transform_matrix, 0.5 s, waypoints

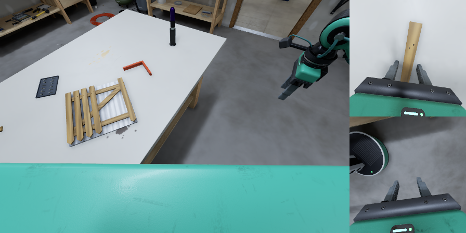R 461 -390 203, 0 -1 -100, 86 -50 0, 50. L 347 896 12, 0 0 -100, -88 -47 0, 50. Base. Camera 121 1 577, 52 0 -85, 1 -100 0
right matrix: 0.503 0.864 -0.001 0.461 0.864 -0.503 -0.007 -0.390 -0.007 0.003 -1.000 0.203; gripper: 0.050
left matrix: 0.466 -0.885 0.000 0.347 -0.885 -0.466 0.000 0.896 0.000 0.000 -1.000 0.012; gripper: 0.050
base: 0.000 0.000 0.000

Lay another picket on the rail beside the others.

right matrix: 0.503 0.864 -0.003 0.461 0.864 -0.503 -0.007 -0.390 -0.008 0.001 -1.000 0.204
left matrix: 0.462 -0.887 0.000 0.348 -0.887 -0.462 0.000 0.896 0.000 0.000 -1.000 0.012; gripper: 0.032
